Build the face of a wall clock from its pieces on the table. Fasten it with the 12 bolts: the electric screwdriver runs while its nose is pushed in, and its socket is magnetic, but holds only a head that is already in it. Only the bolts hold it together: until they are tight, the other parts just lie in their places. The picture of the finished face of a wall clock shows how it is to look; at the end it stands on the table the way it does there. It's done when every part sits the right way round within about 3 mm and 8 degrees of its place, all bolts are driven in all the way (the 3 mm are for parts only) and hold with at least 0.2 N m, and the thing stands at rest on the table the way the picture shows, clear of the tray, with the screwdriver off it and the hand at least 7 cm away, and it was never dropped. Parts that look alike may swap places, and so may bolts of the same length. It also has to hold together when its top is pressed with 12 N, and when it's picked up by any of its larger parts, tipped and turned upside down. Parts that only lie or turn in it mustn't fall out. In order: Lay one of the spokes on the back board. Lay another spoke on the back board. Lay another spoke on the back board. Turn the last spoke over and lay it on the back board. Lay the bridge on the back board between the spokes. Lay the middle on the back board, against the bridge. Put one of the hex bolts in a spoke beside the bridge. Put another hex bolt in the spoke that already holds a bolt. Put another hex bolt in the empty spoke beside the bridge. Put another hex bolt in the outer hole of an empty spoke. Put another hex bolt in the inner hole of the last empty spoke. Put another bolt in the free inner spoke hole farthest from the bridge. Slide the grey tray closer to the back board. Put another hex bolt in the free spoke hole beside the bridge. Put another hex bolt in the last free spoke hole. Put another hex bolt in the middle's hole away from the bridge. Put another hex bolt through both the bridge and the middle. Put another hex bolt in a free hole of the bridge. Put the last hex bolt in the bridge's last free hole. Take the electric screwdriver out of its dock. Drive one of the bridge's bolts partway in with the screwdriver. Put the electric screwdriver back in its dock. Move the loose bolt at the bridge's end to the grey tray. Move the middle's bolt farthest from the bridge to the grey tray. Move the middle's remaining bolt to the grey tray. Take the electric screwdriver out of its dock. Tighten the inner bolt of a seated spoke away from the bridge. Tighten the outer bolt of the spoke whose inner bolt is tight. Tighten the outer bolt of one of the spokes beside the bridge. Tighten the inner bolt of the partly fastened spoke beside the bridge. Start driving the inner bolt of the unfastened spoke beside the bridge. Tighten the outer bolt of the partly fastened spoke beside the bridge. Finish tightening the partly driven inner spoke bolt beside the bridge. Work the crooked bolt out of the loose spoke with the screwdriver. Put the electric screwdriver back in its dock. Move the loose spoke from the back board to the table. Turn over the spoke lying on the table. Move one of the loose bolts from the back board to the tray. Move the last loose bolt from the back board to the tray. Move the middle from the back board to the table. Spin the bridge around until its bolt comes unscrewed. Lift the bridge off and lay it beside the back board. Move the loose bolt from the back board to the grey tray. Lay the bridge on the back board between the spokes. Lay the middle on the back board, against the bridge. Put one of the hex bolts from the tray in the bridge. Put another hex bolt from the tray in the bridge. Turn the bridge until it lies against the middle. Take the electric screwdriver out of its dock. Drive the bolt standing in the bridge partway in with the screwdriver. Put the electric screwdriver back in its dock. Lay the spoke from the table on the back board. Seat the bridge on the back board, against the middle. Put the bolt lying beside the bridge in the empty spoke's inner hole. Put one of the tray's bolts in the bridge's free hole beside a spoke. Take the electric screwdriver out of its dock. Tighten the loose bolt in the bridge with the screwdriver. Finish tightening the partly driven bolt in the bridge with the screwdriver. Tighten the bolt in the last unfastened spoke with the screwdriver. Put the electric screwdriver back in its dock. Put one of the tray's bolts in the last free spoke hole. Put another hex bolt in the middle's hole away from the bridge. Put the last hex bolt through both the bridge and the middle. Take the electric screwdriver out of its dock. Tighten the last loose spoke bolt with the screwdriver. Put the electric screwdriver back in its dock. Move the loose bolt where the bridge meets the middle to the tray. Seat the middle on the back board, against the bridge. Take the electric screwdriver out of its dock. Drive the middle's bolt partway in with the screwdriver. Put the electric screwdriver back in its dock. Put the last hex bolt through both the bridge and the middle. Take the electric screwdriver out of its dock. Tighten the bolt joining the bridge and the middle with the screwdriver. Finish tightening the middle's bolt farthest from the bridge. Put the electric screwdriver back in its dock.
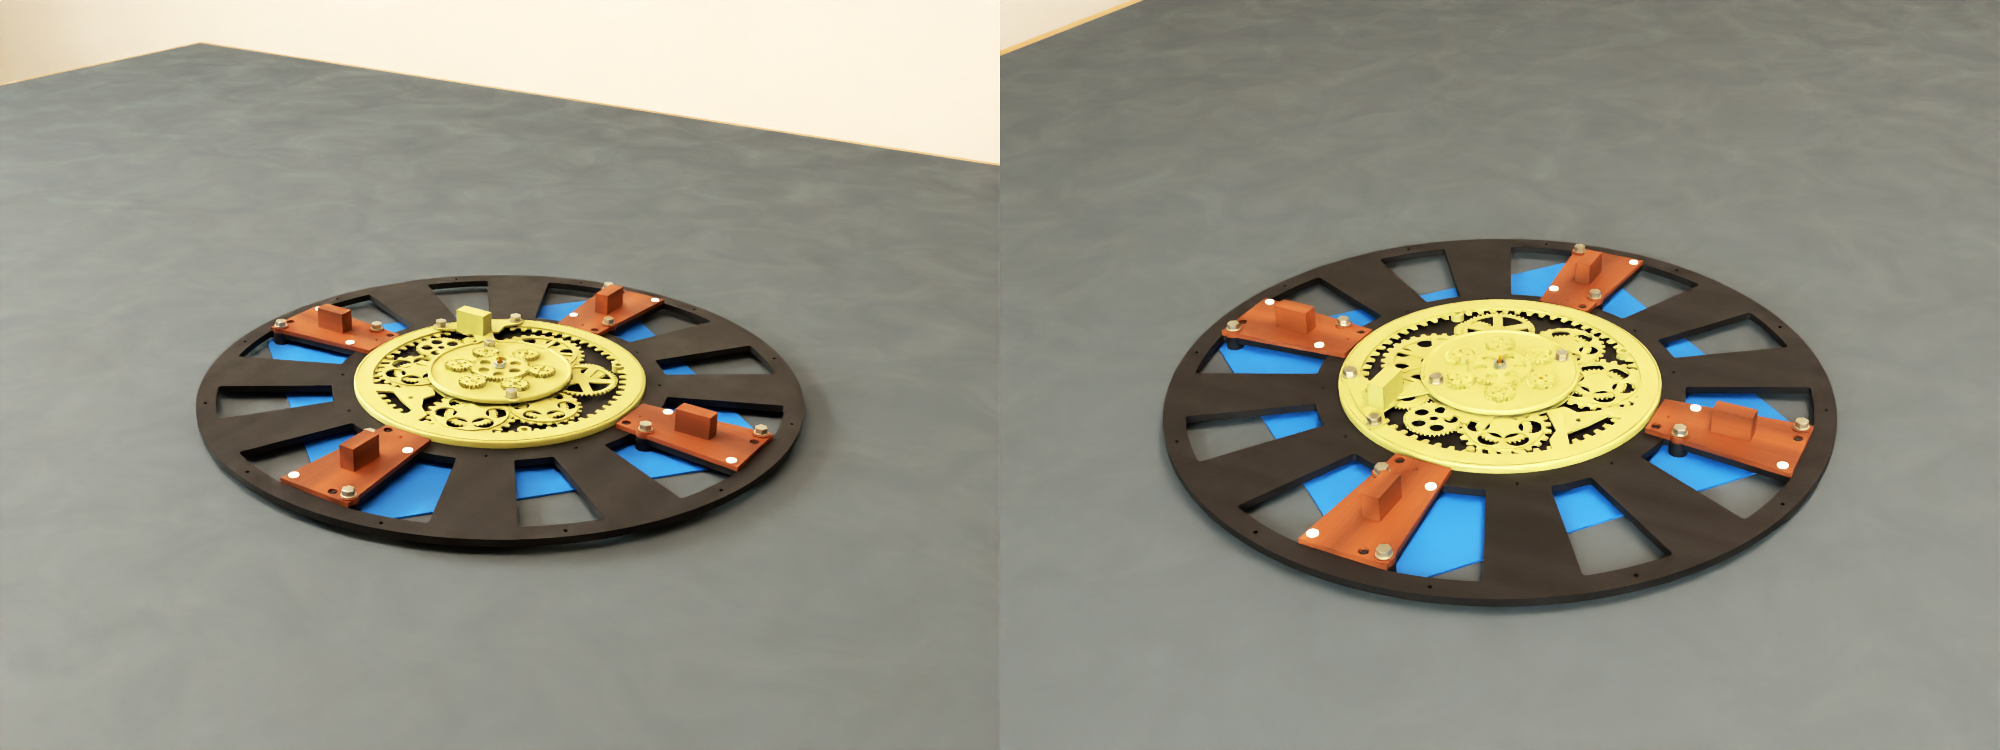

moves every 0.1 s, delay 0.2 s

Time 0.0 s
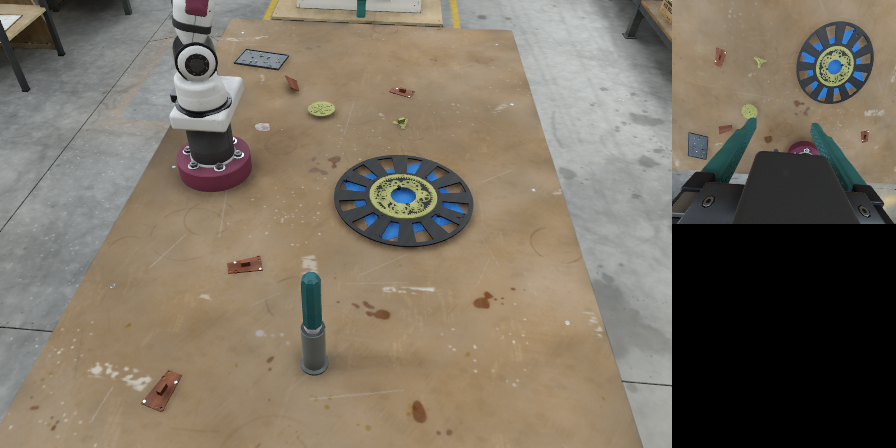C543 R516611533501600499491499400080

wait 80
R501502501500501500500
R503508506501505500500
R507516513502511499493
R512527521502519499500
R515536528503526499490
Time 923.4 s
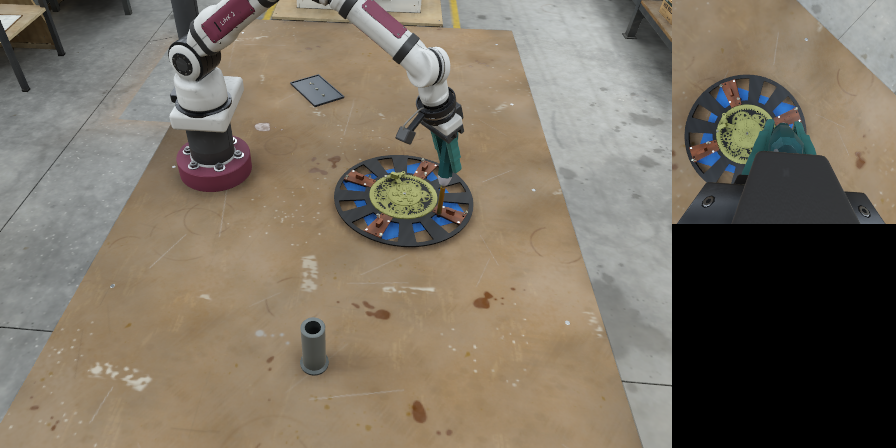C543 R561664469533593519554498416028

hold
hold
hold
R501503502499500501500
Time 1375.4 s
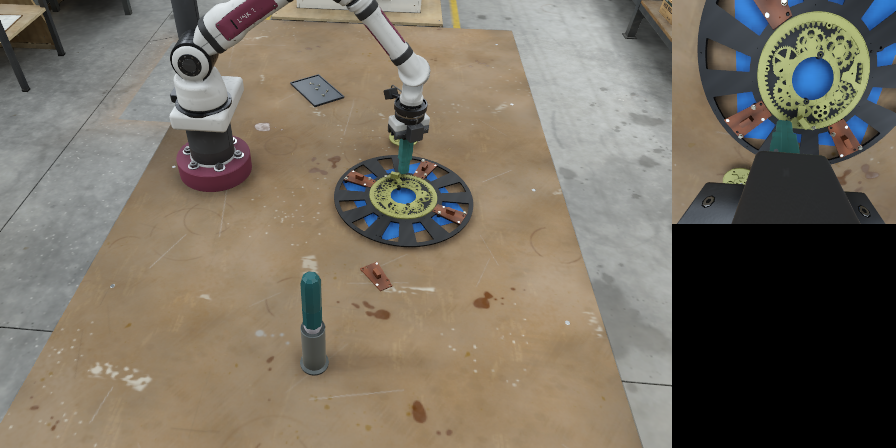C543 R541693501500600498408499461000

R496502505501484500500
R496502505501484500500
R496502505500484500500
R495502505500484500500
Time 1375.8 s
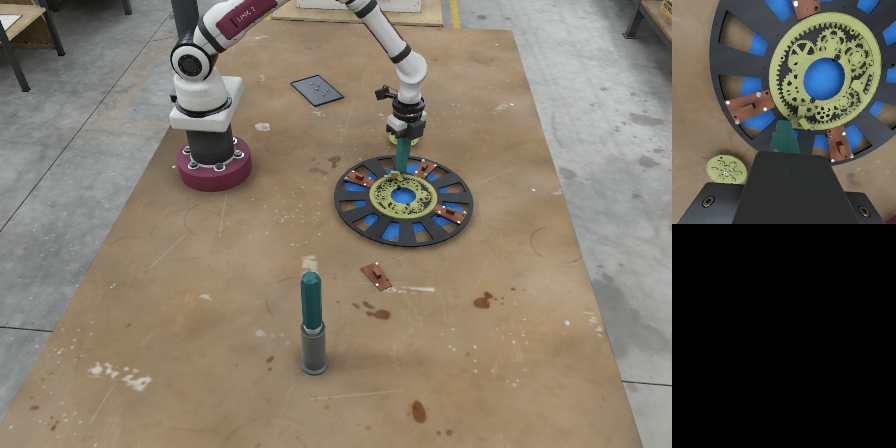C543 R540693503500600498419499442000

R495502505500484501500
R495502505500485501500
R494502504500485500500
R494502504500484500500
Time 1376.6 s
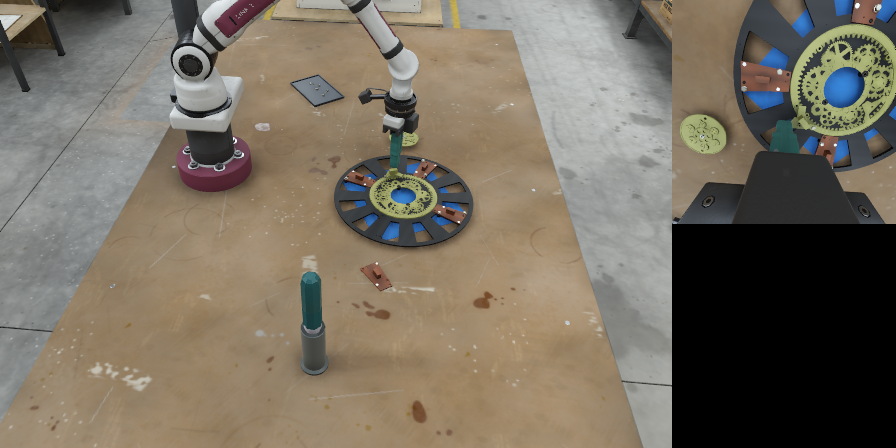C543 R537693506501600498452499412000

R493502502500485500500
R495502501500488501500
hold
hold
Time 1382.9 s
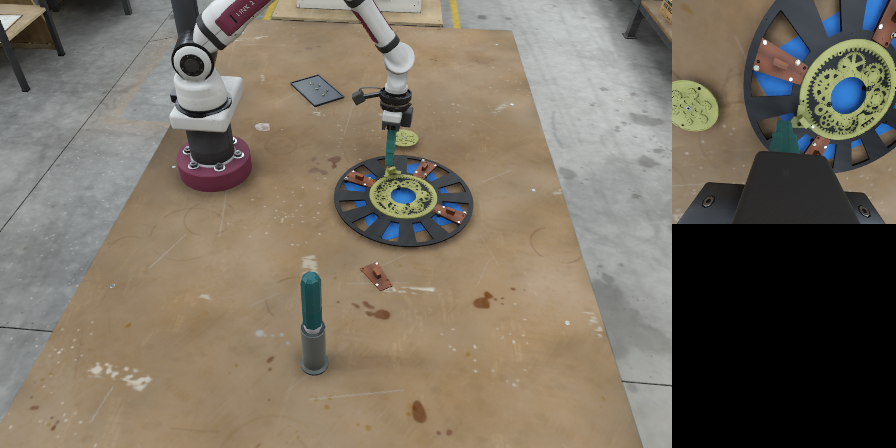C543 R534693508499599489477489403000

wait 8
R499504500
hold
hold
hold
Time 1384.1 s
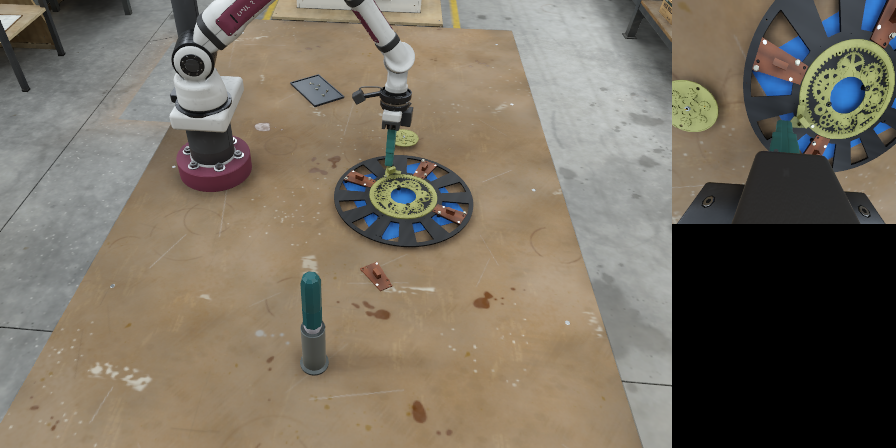C543 R534693508499599488477488403000

hold
hold
hold
hold
hold
hold
hold
hold
hold
R499504501
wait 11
R500505500
hold
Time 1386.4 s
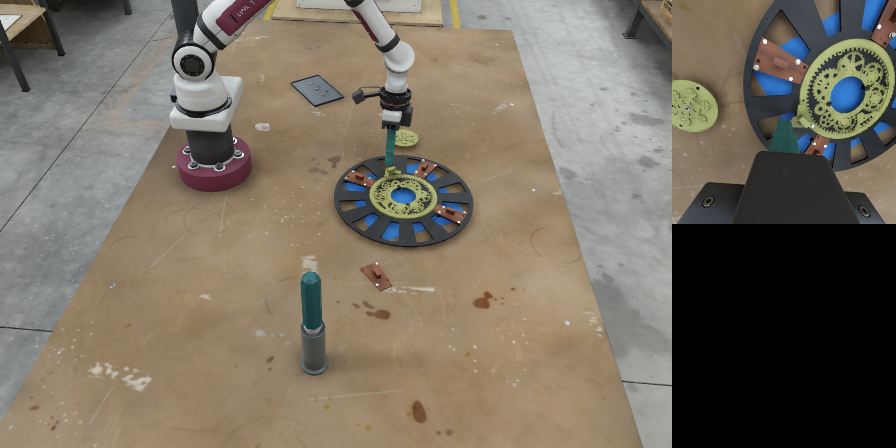C543 R534693508499599488477488404000

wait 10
R499505500
hold
R499506500
hold
hold
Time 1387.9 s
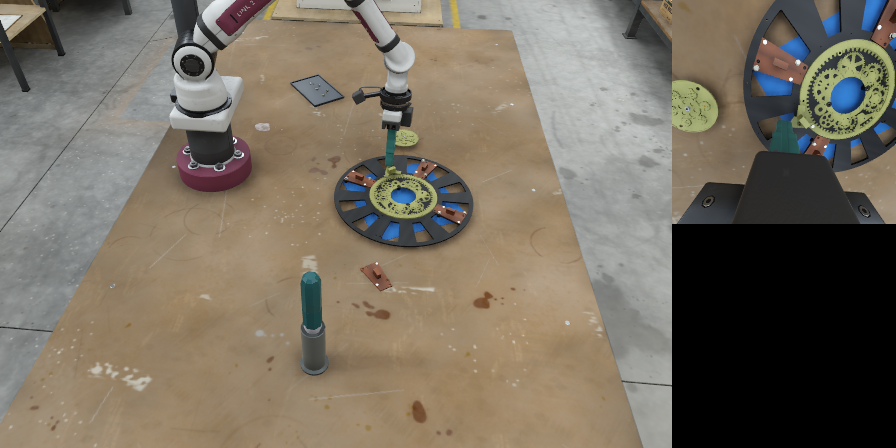C543 R534693508499599488477488404000

hold
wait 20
R499507500
hold
hold
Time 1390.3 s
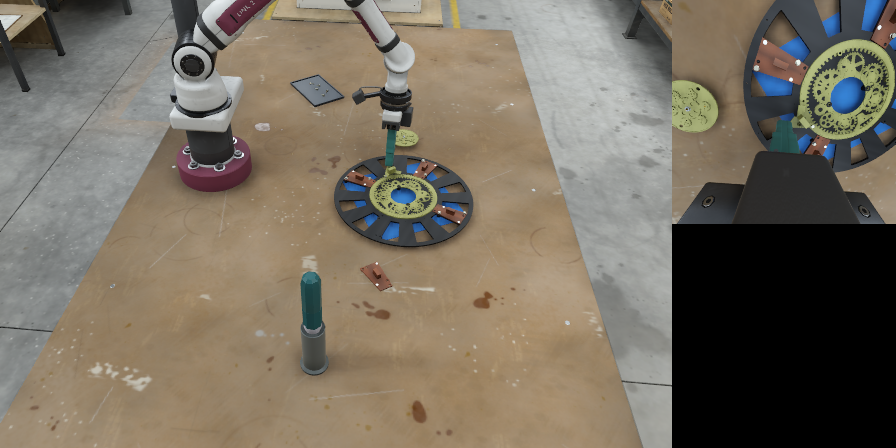C543 R534693508500599488477488403000

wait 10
R499508500
hold
R499509500
hold
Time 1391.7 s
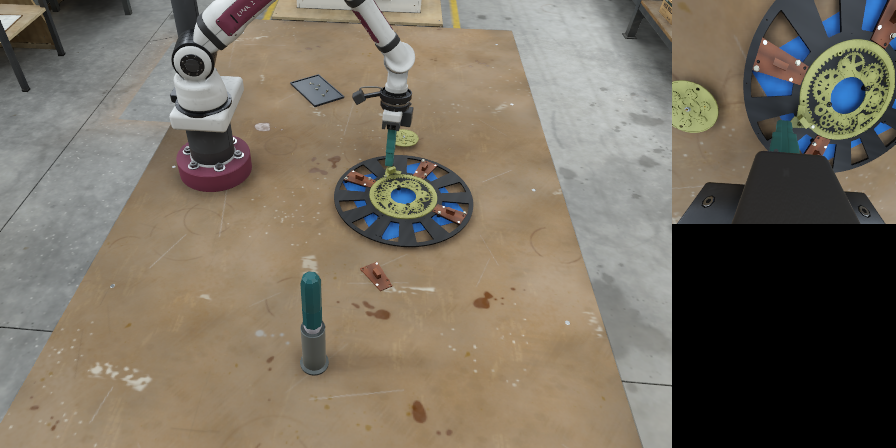C543 R534693508499599488476488404000

hold
hold
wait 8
R498510500
hold
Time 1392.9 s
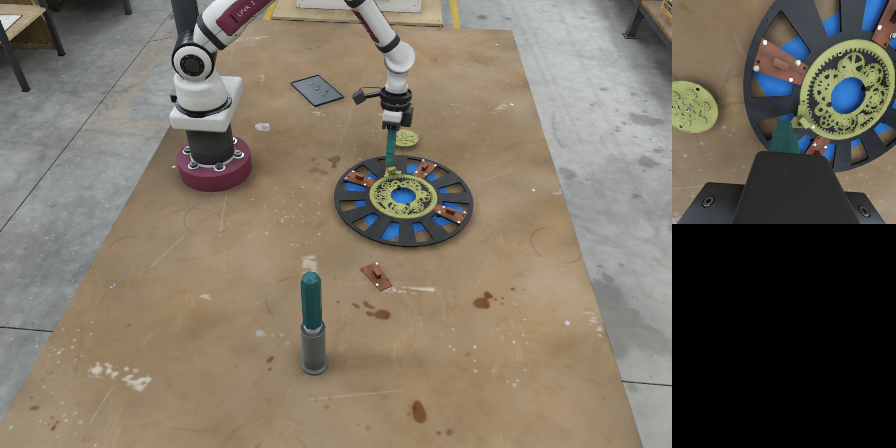C543 R534693508499599488476488404000

hold
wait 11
R498511500
hold
hold
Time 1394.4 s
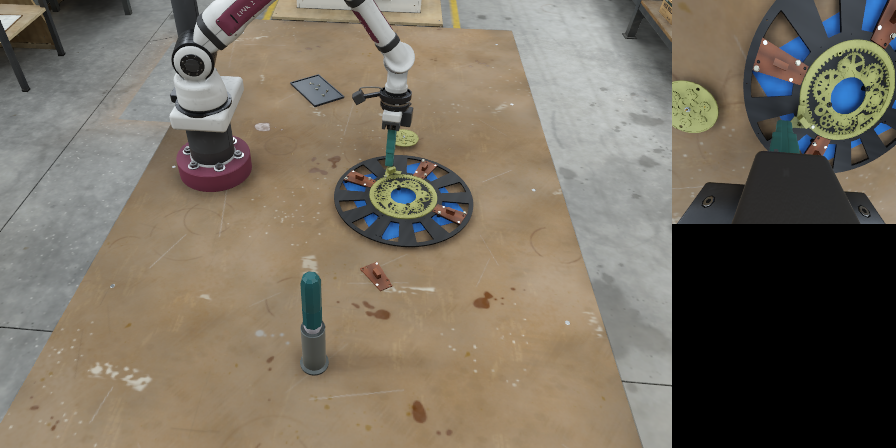C543 R534693508500599488477488404000

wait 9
R499511500
hold
hold
hold
hold
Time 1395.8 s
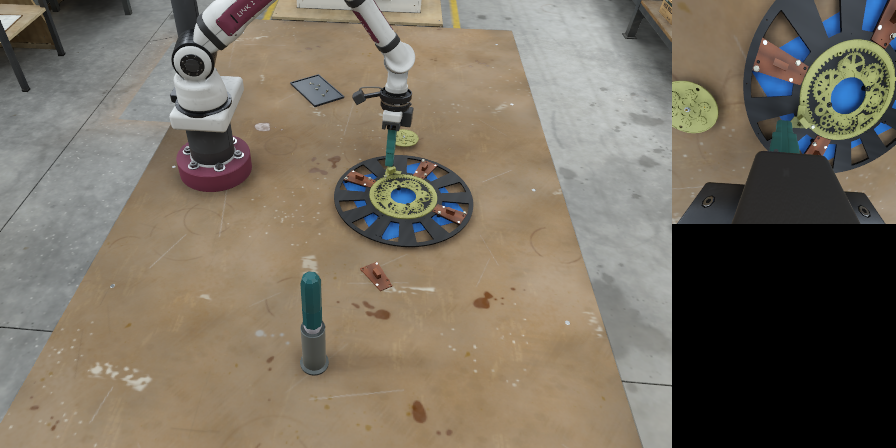C543 R534693508500599488476488404000

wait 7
R498512500
hold
hold
hold
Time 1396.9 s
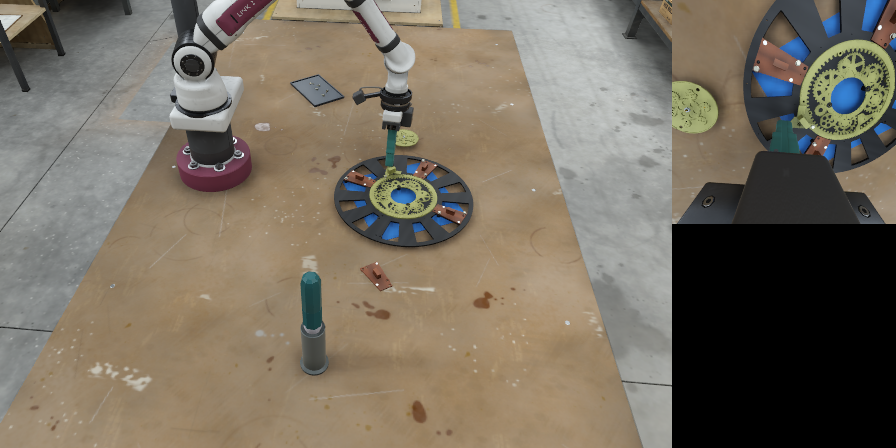C543 R534693508499599488476488404000

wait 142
R498511500
R498510500
R498509500
hold
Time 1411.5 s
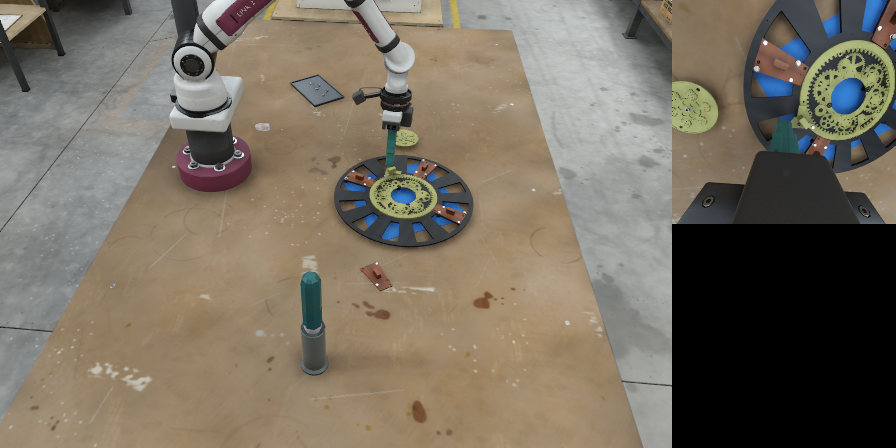C543 R534693508500599488477488404000

R498508500
R498507500
R498506500
R498505500
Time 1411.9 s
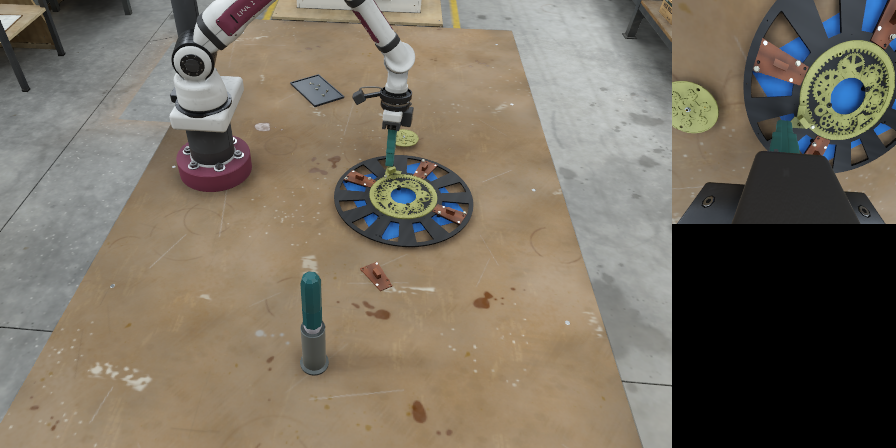C543 R534693508500599488477488404000

R498504500
hold
R498503500
R498503499
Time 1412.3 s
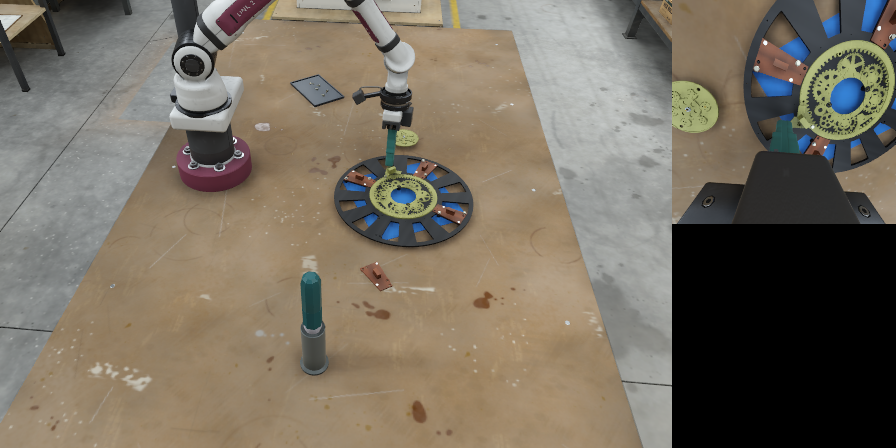C543 R534693508500599488477488403000

R499503499
hold
hold
hold
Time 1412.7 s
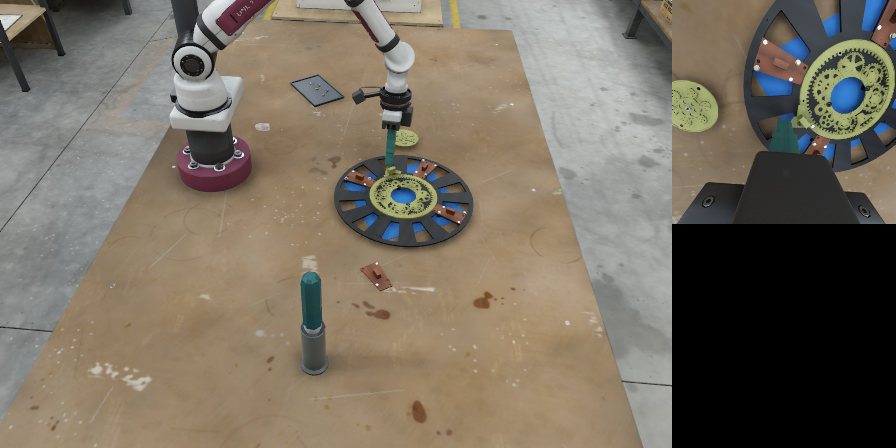C543 R534693508500599488477488403000

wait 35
R498503499500499501500
R497504499500497501500
R497504499500496501500
hold
R498503499500499501500
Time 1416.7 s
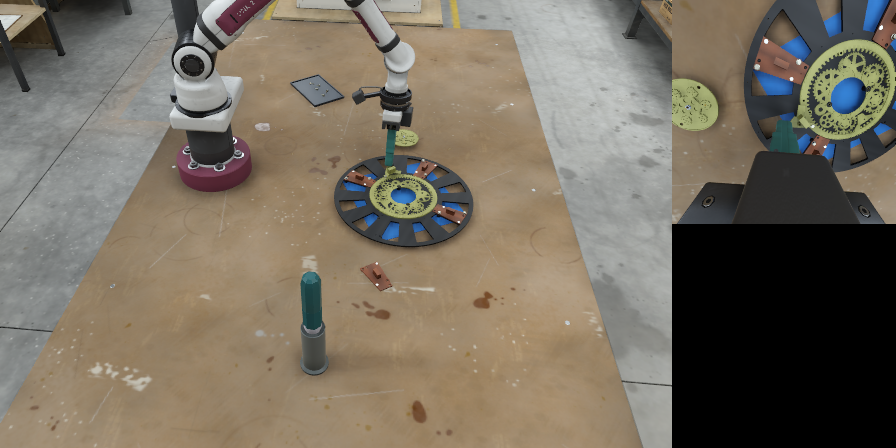C543 R534693508499599489478489403000

R498501499
R498497499502500500500
R498491498505500499500
R499488496506500499525
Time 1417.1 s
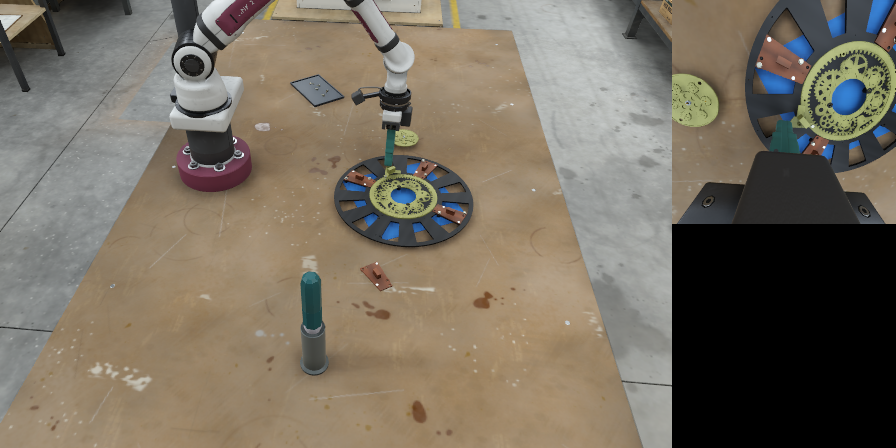C543 R534693508499599489481489402000

R499488492506500499500
R498491490504500500540
R497496489502500500540
R498500490500500500540
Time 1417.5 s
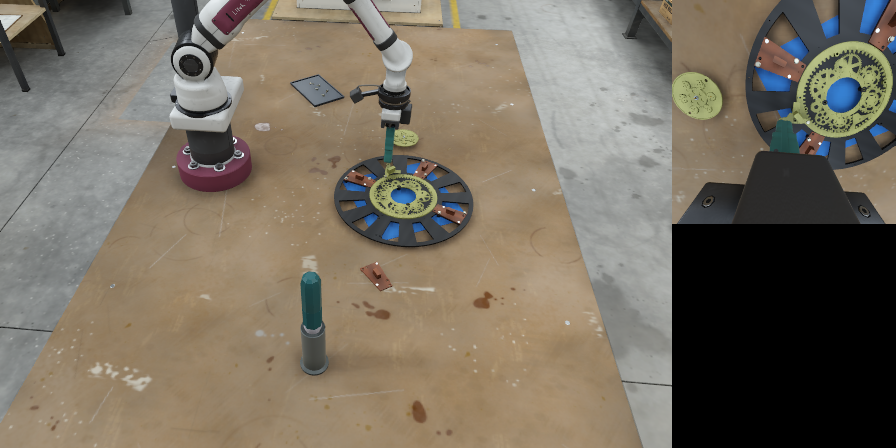C543 R533689506501600497481497402003

R499501494500500500532
R500502497
R500502499
R500502500
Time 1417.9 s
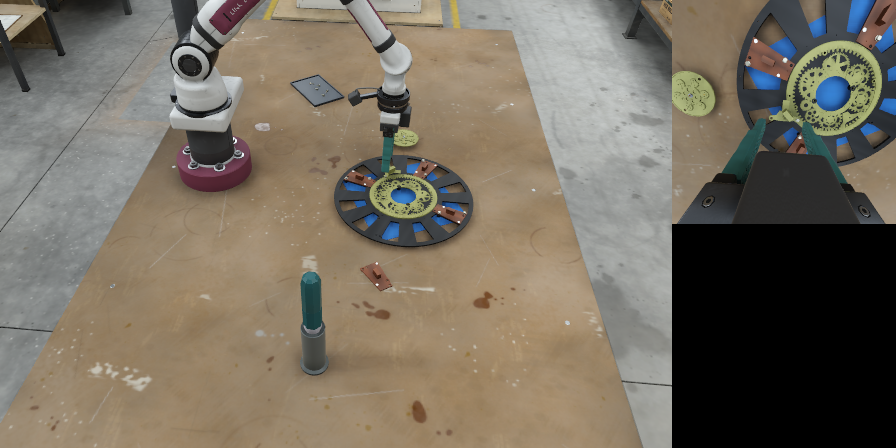C543 R532688502501600499481499402061

hold
hold
hold
hold
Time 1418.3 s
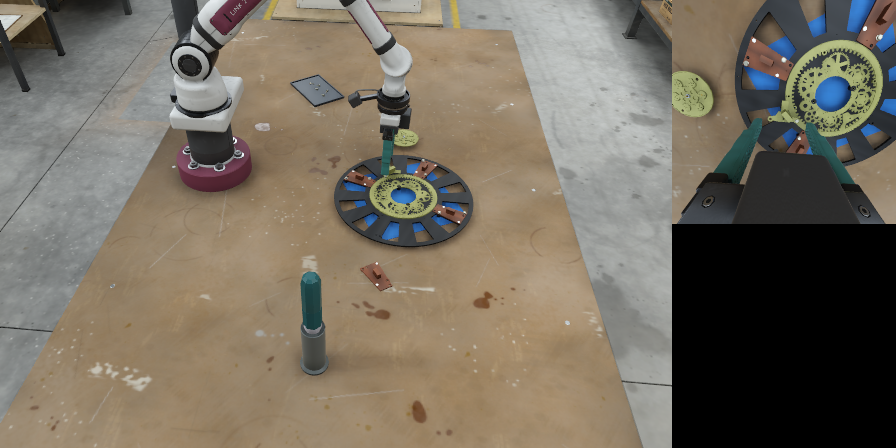C543 R532689502501600499481499402064

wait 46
R500501500499500500500
R499503500497500500500
R499505500496500501500
R500506501496500501495
R500506501497500500500
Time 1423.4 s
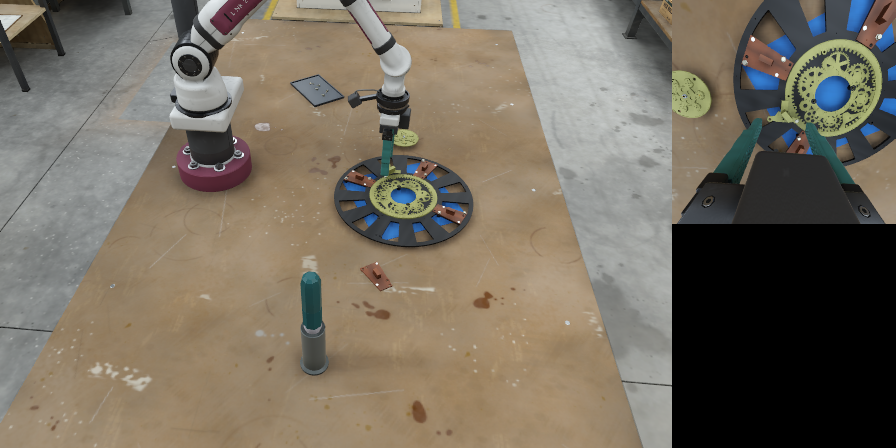C543 R532689502500600496481496402064

R500505500497500500500
R499506500
R500506500498501500500
R500506500
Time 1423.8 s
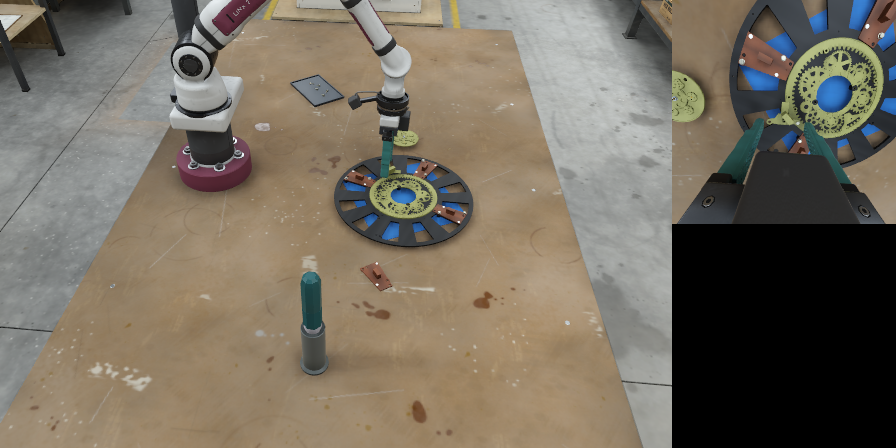C543 R532692502500600491481492402059

R500505500
R500504500
R500503500
hold
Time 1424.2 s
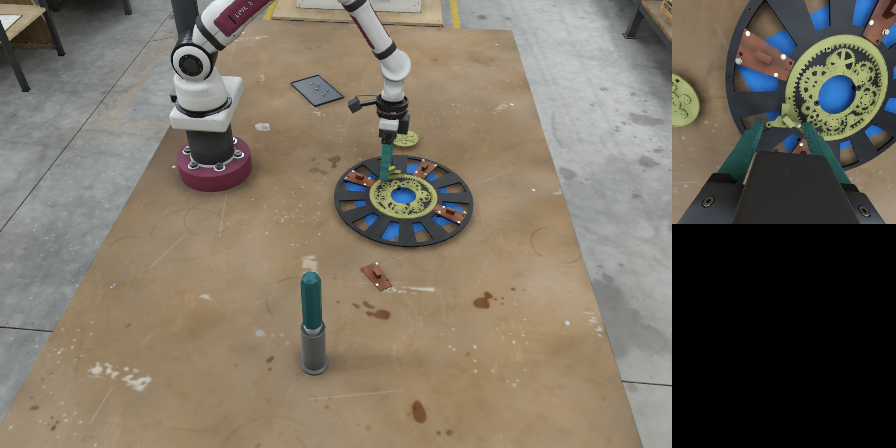C543 R532694502500600490480490402059

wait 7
R500500500500500500460
R500500500500500500460
R500500500500500500460
R500500500500500500460
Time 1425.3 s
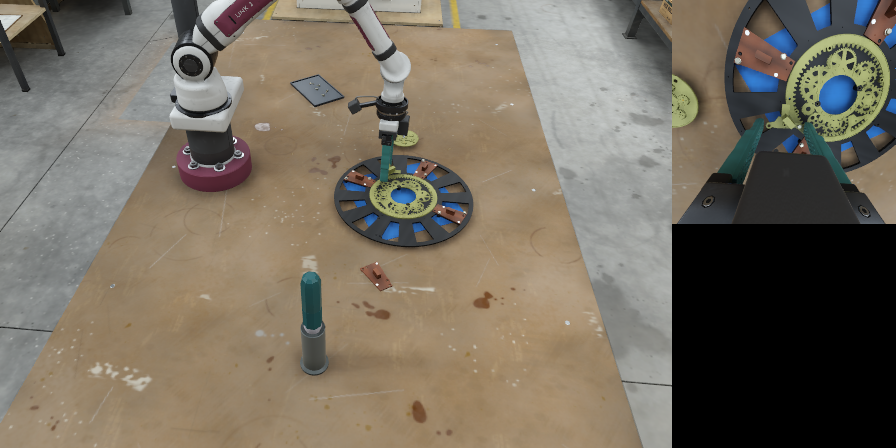C543 R532695502500600490480490402059

R500500500500500500490
R500500500500500500490
R500500500500500500490
hold
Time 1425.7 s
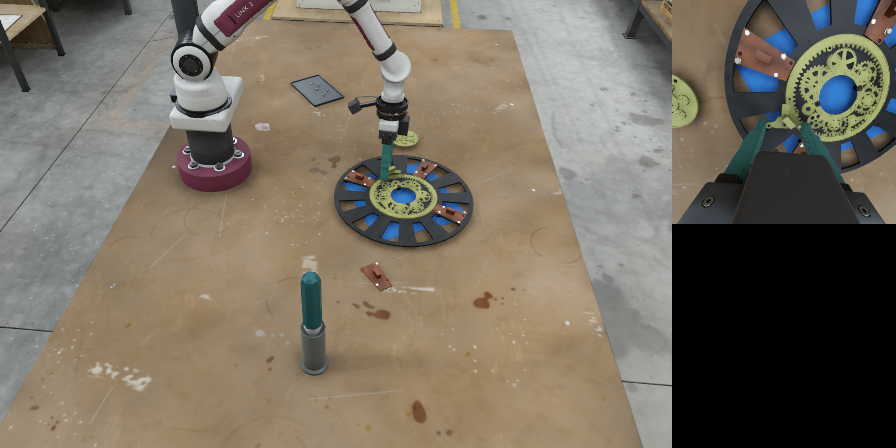C543 R532695502500600490480490402051

hold
hold
hold
hold
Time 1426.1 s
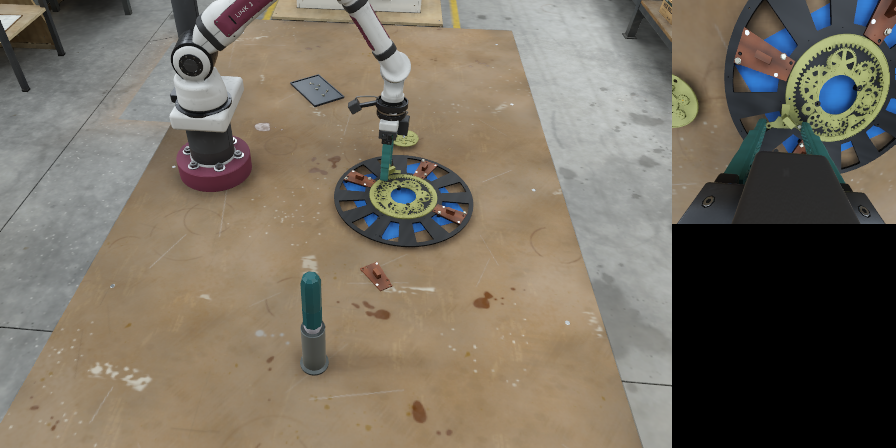C543 R532695502500599490480490403051

hold
hold
hold
hold
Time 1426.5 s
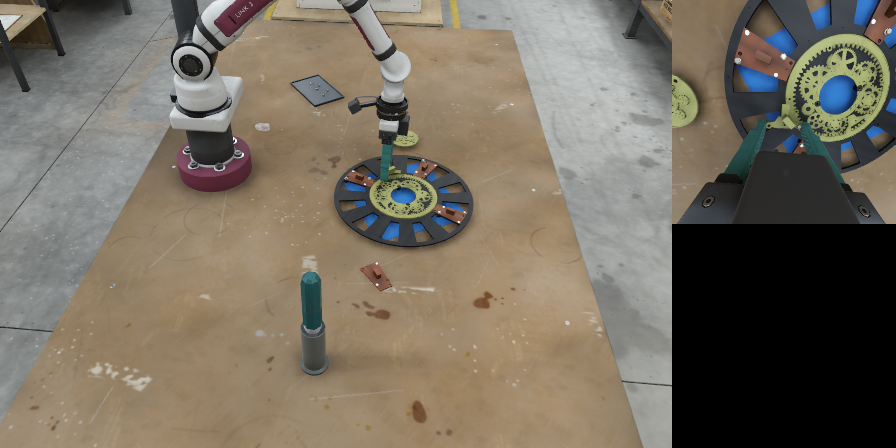C543 R532695502500600490480490402051

hold
hold
hold
hold
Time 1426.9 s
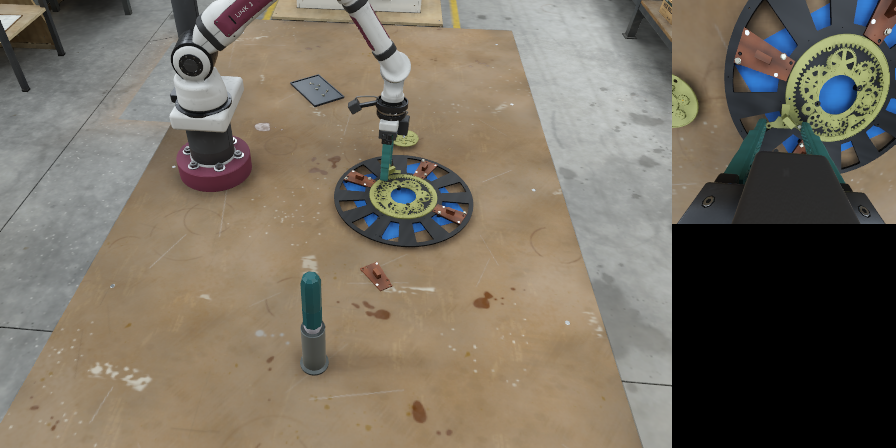C543 R532695502500600490480490402051

hold
hold
hold
hold
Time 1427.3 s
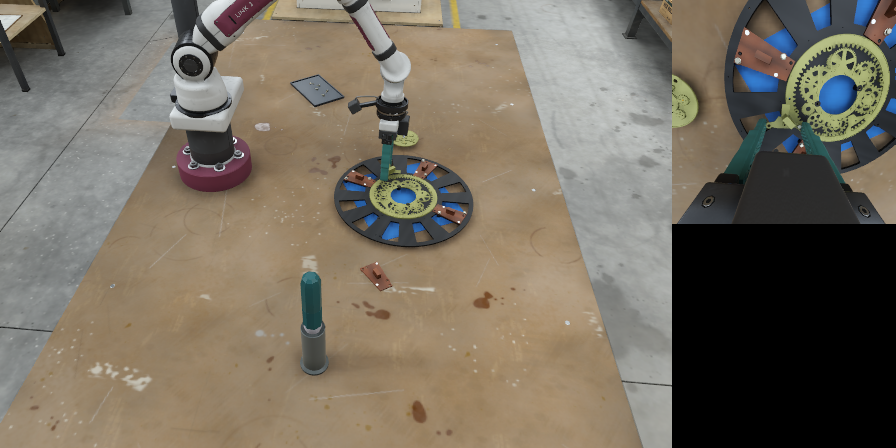C543 R532695502500600490480490402051

hold
hold
hold
hold
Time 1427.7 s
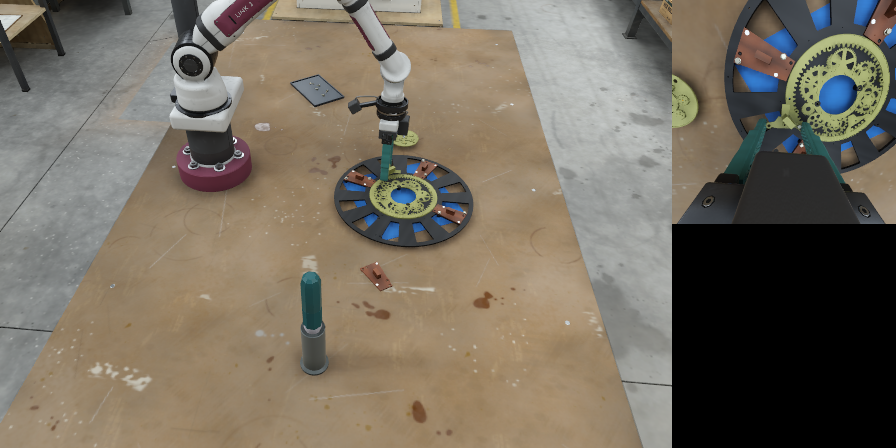C543 R532695502500600490480490402051

hold
hold
hold
hold
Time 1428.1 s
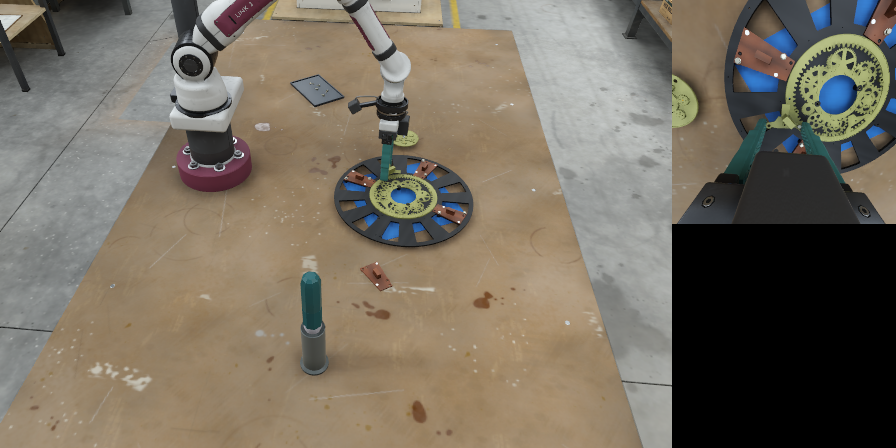C543 R532695502500600490480490403051

hold
hold
hold
hold
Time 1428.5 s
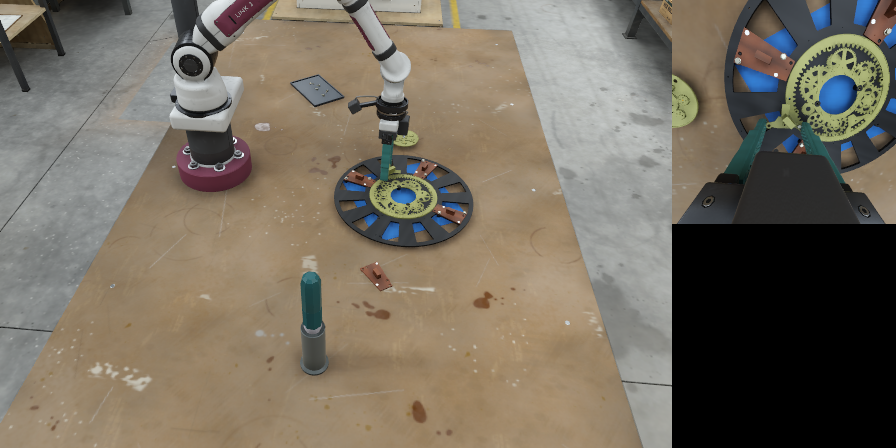C543 R532695502500600490480490402051

hold
hold
hold
hold
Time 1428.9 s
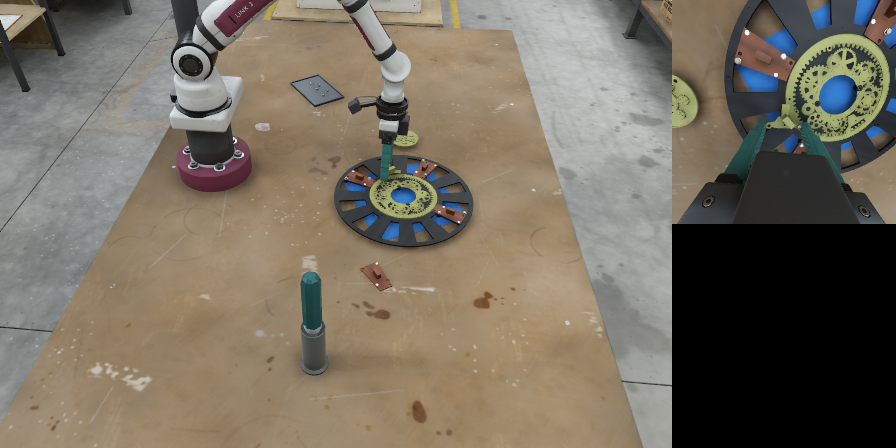C543 R532695502500600490480490403051

hold
hold
hold
hold
